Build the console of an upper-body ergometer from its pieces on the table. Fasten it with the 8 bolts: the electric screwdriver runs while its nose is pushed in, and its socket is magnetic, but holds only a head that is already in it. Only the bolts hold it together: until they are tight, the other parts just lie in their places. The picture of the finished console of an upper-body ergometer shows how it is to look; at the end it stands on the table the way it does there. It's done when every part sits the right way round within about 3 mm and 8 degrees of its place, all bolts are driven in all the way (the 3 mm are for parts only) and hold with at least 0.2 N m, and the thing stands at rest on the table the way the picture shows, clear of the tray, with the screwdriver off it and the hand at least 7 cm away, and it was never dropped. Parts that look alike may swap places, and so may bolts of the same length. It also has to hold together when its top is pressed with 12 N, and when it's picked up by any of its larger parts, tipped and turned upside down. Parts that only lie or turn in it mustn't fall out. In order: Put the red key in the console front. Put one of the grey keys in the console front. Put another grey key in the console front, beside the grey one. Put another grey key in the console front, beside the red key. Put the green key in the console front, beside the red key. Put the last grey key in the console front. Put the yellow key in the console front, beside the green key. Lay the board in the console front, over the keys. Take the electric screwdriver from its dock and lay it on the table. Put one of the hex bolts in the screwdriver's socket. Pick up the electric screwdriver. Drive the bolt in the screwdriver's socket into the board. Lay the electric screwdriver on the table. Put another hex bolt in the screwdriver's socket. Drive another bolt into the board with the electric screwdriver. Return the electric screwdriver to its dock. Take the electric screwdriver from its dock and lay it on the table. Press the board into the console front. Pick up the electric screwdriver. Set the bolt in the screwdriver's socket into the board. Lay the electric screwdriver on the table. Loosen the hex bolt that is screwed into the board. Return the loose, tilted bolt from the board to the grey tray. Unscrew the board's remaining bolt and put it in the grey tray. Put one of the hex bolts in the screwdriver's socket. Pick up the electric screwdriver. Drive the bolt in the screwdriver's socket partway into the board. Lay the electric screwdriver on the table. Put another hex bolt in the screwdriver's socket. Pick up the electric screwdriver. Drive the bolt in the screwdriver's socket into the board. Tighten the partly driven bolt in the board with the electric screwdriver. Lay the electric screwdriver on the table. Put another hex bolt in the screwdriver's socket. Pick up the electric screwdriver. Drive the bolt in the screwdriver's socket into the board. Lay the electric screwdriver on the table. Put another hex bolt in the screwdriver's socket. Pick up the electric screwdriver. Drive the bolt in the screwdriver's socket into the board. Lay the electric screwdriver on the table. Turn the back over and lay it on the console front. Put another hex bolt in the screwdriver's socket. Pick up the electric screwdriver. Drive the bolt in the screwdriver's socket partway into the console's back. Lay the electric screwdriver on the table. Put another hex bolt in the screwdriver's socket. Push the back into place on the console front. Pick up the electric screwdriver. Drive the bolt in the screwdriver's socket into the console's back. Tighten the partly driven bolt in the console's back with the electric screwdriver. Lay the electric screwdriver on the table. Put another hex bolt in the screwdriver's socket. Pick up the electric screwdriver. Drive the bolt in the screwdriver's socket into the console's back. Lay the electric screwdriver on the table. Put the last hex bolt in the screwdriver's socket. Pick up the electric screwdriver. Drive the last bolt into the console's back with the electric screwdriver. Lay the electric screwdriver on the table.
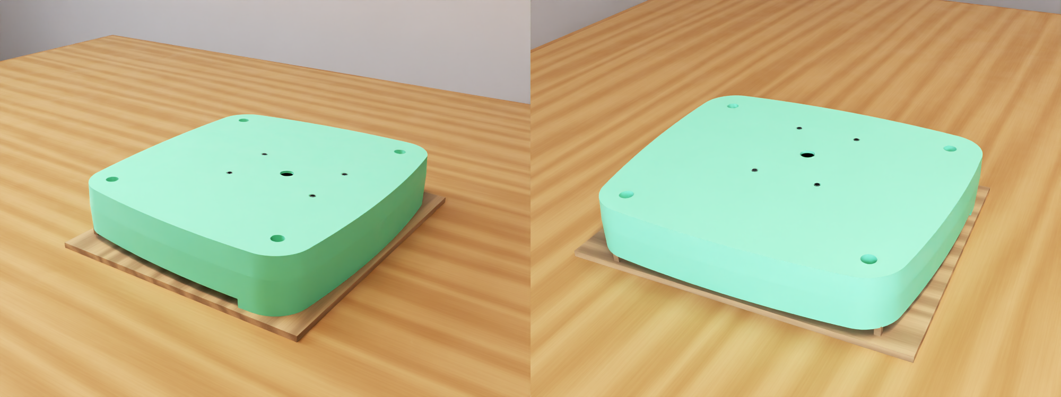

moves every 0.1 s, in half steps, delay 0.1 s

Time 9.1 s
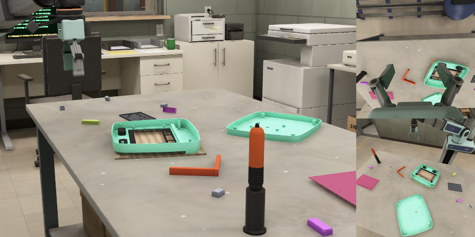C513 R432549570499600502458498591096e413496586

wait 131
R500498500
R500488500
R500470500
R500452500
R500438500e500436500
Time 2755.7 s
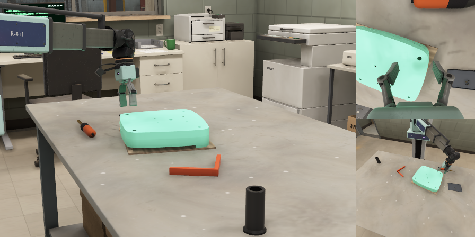C513 R453595689506598483448518583080e438534681

R441520504504434509500
R439520504504434509496
R439518504504434509500
R439518502504434509495
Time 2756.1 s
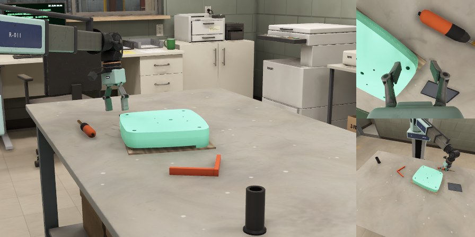C513 R444598690507599487422514561069e429536677

R441518502504434509500
R441518502502436510496
R441518504504436509500
R441518502504434509495
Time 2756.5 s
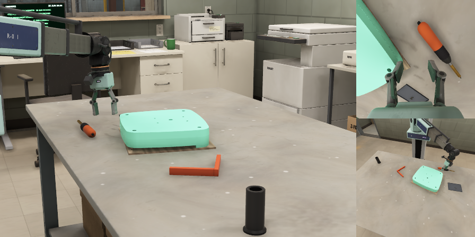C513 R433601691506600493403507521060e420539674

R441520502504434511500
R441520502504436509495
R444518500504438509500
R451516500503446507500
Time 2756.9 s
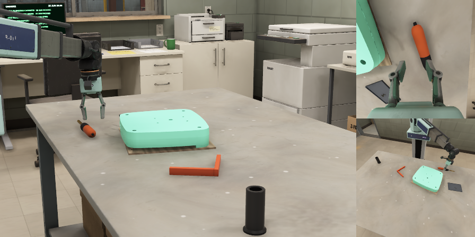C513 R423605691502600497402502483049e413541672

R463510499500458506500
R477506501501472504500
R489502500501486504500
R496502500501494502503
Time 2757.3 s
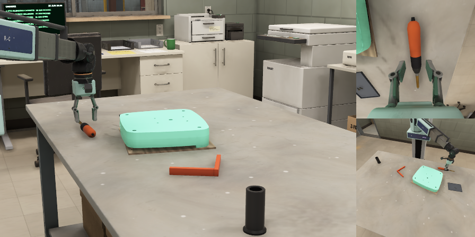C513 R417607692500600498408499461049e408543670

R500502500500500500503
R500500500500500500503
R500500500500500500496
hold
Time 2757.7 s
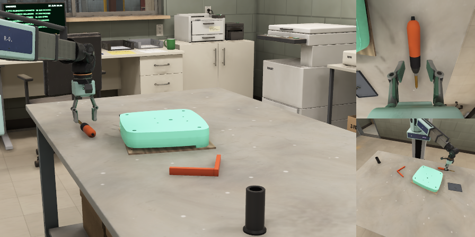C513 R417607692499600499409499458053e408543670

hold
R500500500500500500505
R500500500500500500514
hold
